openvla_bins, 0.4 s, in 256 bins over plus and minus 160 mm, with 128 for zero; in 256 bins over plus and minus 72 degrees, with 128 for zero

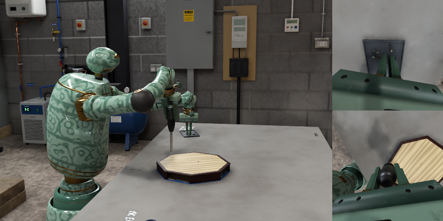R 26 30 1875, 14 90 41, 88 8 -47, 36. L 138 137 2409, 2 99 17, -100 0 6, 7. Base. Camera 1373, -2 -98 -19

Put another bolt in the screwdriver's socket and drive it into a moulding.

128 131 128 128 128 128 60 128 128 128 128 128 128 20 128 128 128
